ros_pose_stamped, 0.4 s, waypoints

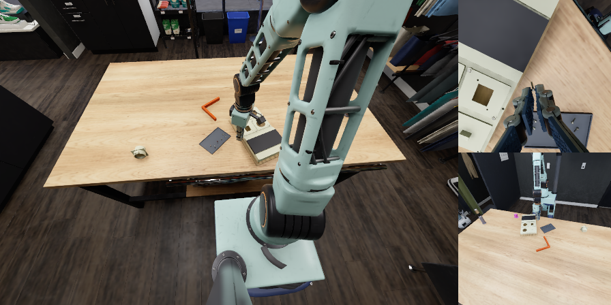R 409 38 843, 0 1 -100, -88 47 0, 6. Base. Camera -14 129 1430, 50 -5 -87, -9 -100 0
pose: {position: {x: 0.4088, y: 0.0378, z: 0.8432}, orientation: {x: -0.515, y: 0.857, z: 0.004, w: 0.002}}
gripper: {position: 0.0064}
base: {forward: 0.0000, left: 0.0000, turn_left: 0.000}

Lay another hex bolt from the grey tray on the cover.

pose: {position: {x: 0.3877, y: -0.0207, z: 0.8431}, orientation: {x: -0.694, y: 0.720, z: 0.002, w: 0.002}}
gripper: {position: 0.0065}
base: {forward: 0.0000, left: 0.0002, turn_left: 0.000}
